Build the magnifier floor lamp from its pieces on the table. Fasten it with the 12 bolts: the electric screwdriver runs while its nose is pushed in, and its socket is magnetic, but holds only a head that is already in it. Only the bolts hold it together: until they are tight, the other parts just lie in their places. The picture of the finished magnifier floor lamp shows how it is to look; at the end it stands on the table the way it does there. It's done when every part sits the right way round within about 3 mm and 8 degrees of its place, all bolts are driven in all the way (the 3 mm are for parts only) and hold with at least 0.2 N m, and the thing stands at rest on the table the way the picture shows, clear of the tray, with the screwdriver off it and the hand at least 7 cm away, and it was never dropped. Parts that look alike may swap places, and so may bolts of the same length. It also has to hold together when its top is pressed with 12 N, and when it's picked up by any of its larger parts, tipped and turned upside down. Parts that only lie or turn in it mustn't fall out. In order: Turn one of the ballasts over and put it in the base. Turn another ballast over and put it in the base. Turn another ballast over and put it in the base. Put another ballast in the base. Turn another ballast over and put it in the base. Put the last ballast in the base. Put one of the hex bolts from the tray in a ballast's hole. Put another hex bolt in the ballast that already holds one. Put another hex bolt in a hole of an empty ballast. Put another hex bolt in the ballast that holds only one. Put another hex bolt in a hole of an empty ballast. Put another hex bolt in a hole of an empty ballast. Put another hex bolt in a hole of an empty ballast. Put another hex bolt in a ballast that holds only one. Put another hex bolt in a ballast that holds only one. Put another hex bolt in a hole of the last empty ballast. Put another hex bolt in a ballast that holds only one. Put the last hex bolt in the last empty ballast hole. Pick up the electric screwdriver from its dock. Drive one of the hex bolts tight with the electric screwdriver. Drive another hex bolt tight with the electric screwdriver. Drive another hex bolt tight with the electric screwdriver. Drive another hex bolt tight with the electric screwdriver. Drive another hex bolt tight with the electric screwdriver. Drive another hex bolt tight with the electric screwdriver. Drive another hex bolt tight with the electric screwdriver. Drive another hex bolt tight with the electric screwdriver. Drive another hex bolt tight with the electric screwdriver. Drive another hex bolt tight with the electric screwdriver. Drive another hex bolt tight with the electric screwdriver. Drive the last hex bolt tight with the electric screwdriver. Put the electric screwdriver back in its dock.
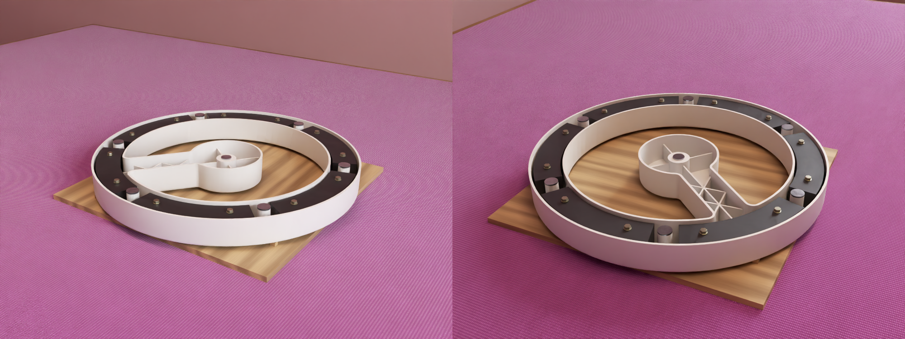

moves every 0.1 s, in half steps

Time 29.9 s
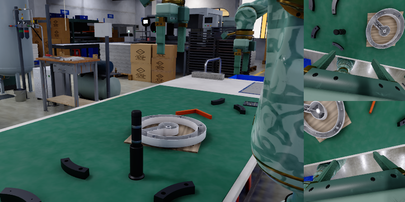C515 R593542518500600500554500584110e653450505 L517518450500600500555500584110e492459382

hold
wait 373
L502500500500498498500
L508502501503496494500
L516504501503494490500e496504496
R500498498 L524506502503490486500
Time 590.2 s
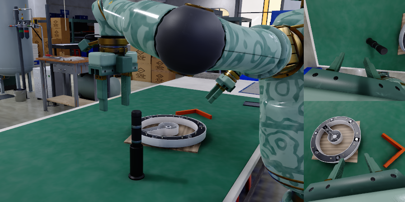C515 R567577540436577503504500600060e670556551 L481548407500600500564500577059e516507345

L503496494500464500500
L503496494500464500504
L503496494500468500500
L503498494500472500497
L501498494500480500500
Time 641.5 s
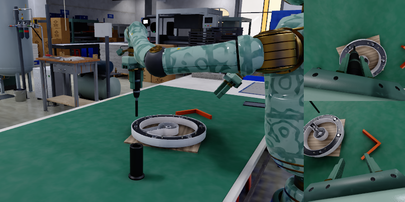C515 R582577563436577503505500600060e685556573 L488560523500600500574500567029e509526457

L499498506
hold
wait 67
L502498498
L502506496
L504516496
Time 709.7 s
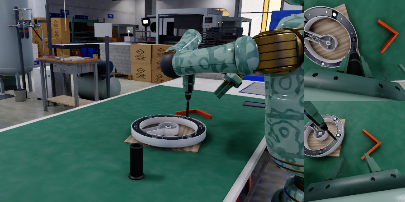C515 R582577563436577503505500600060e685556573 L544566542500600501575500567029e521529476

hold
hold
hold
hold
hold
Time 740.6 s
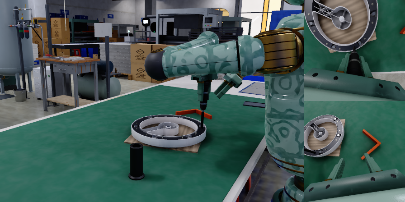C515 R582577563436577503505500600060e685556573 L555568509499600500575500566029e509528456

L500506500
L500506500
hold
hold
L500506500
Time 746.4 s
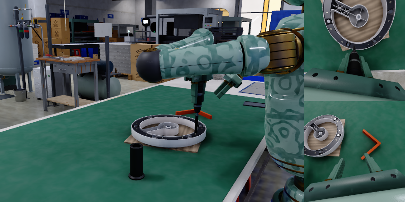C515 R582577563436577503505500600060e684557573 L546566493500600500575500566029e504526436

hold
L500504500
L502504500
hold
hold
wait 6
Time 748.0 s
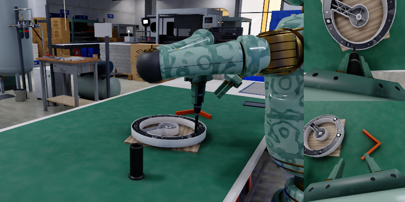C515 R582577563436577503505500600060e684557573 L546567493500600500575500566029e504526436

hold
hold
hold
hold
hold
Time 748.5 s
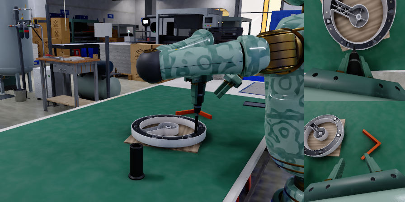C515 R582577563436577503505500600060e684557573 L546567493500600500575500566029e504527436

hold
hold
hold
hold
hold
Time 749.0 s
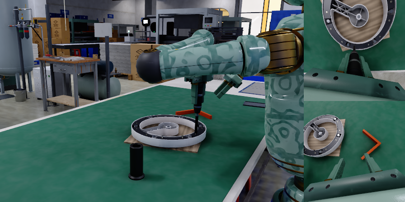C515 R582577563436577503505500600060e684557573 L546567493499600500575500566029e504527436

hold
hold
hold
L500506498
L502508498
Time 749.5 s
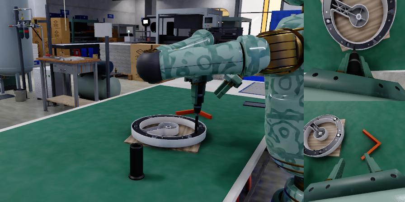C515 R582577563436577503505500600060e684557573 L546567493500600500575500566029e504527436

hold
hold
hold
L500506498
hold
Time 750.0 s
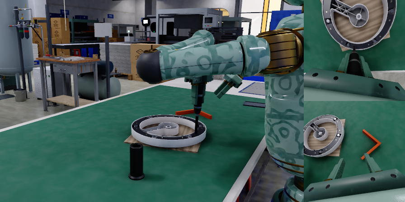C515 R582577563436577503505500600060e684557573 L547567493499600500575500566029e504527436

L500506498
hold
L500508498
hold
L500506500
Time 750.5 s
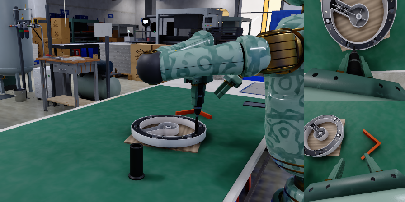C515 R582577563436577503505500600060e684557573 L547568493500600501575500566029e504527436

hold
hold
hold
hold
hold
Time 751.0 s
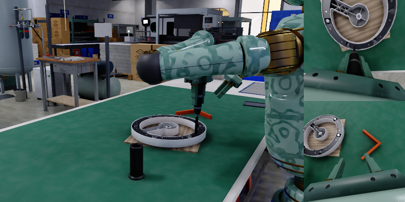C515 R582577563436577503505500600060e684557573 L546568493500600500575500566029e504527436

hold
hold
hold
L500506500
hold
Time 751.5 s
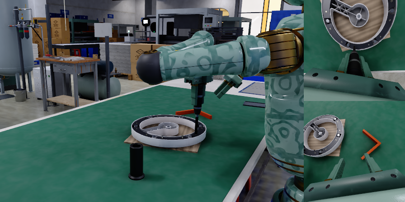C515 R582577563436577503505500600060e684557573 L546568493500600500575500566029e504528436

L500506498
L500506498e502514498
hold
hold
L500508500
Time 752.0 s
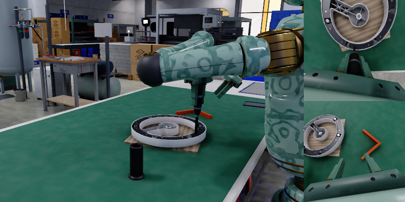C515 R582577563436577503505500600060e684557573 L546568493500600500575500566029e504529436

hold
hold
hold
L500506498
hold
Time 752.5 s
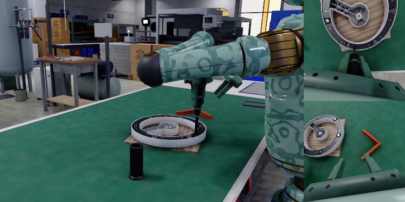C515 R582577563436577503505500600060e684557573 L546569493500600500575500566029e504529436

hold
hold
hold
hold
L500506498
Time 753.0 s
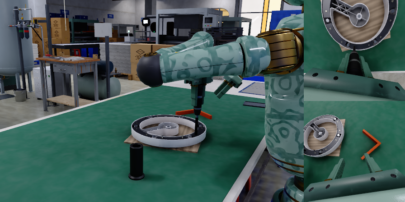C515 R582577563436577503505500600060e684557573 L546569493500600501575500567029e504529436

L500508498
hold
hold
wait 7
L500498500
L500488500
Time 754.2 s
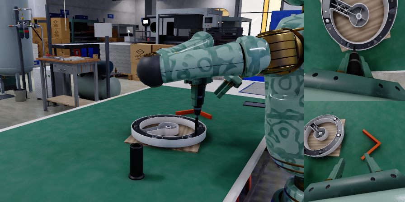C515 R582577563436577503505500600060e684557573 L546569493500600501575500566029e504529436

L500472498
L494454495
L473458484
L450472471
L443486467
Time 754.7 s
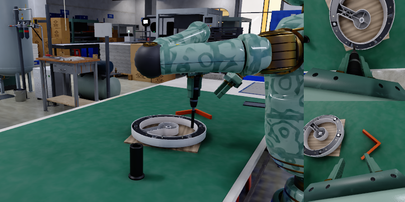C515 R582577563436577503505500600060e684557573 L540560489500600501575500566029e503522429

L451494469e501506448
L468496479
L483498488
L490498495
hold
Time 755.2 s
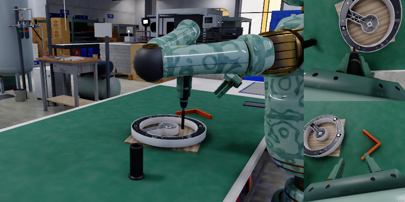C515 R582577563436577503505500600060e684557573 L532559485500600500575500566029e503523421

hold
hold
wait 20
L502504498
L502516496
L503522494
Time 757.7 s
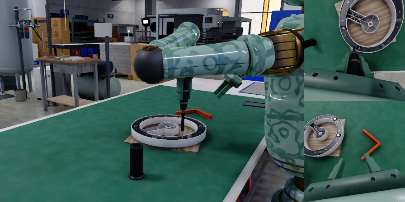C515 R582577563436577503505500600060e684557573 L532561484500600500575500566029e503524420

L504524496
L504518498
L502510498
L500504500
L502502500
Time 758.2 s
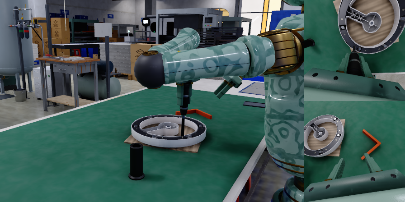C515 R582577563436577503505500600060e684557573 L532566484500600500575500566029e504527419

L502502500
hold
L500502498
hold
L500504500
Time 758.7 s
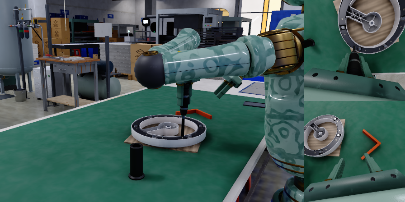C515 R582577563436577503505500600060e684557573 L532566484500600500575500566029e504527419

hold
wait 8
L502504500
hold
L502506500
L502506500
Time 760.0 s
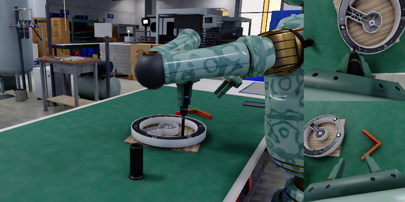C515 R582577563436577503505500600060e684557573 L533567484499600500575500566029e504527420

L502506500
L502506500
hold
hold
hold
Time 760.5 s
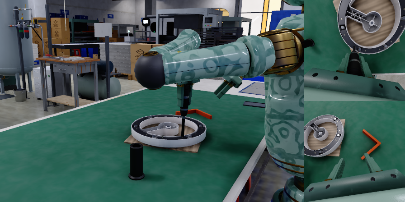C515 R582577563436577503505500600060e684557573 L533567484499600500575501566029e504527420

hold
hold
hold
hold
hold
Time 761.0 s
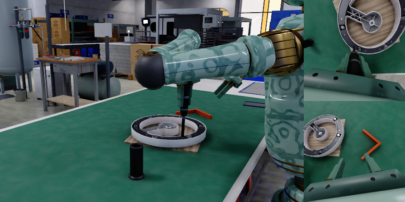C515 R582577563436577503505500600060e684557573 L533567484499600500575501566029e504527420

hold
hold
hold
hold
L502504498
